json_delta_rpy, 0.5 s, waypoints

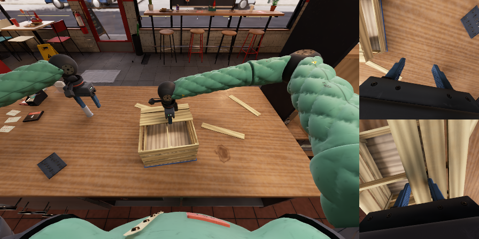R 639 60 964, 12 1 -99, 98 15 12, 45. L 643 467 1061, -1 0 -100, -1 100 0, 70. Base. Head 0 48. Camera 142 5 1516, 66 0 -75, 0 -100 0

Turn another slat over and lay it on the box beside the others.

{"right": {"position": {"x": -0.8, "y": 1.0, "z": -3.6}, "rotation": {"roll": 0.1, "pitch": 0.0, "yaw": 0.0}, "grip": 0.32}, "left": {"position": {"x": 0.0, "y": -0.2, "z": 0.1}}, "head": {"pan": 0.0, "tilt": -0.1}}
